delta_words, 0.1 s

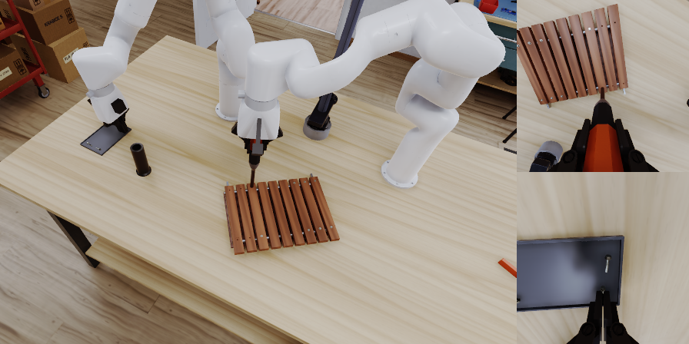R -418 856 865, 16 99 -5, 50 -4 87, 2. L 43 652 616, 0 100 1, -100 0 2, 31. Camera 887, 6 78 62, 100 -8 0

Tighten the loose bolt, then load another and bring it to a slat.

R right 0 close 2 L down 4 close 31
